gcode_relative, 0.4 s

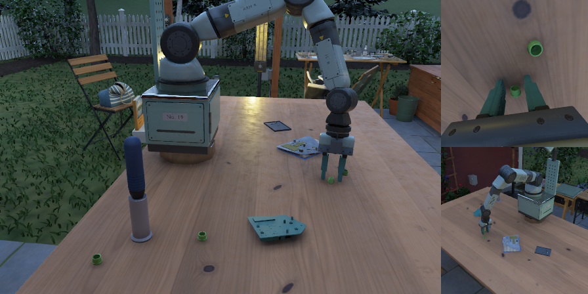R 469 -148 777, -4 -16 -99, 98 -19 -1, 36. Camera 261 -1102 1241, -12 92 -38, 99 13 0

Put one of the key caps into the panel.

G91 G1 X0.1 Y-0.7 Z0.1 A-0.2 B0.0 C-0.1 S10.6
